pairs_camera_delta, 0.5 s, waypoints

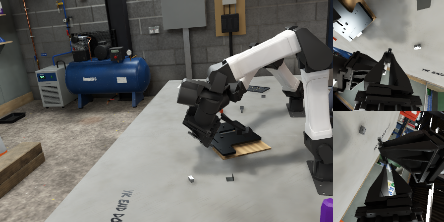R 97 75 1044, -71 48 -51, 15 -61 -78, 14. L 132 101 1022, -17 63 76, -52 60 -62, 16. Camera 540, -10 -94 -32

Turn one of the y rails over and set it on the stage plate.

R: position x=-2 y=+1 z=-2 rotation rx=-0.5 ry=-1.5 rz=+0.1 | L: position x=-2 y=+1 z=-1 rotation rx=-0.3 ry=-0.3 rz=+0.3 grip=-3
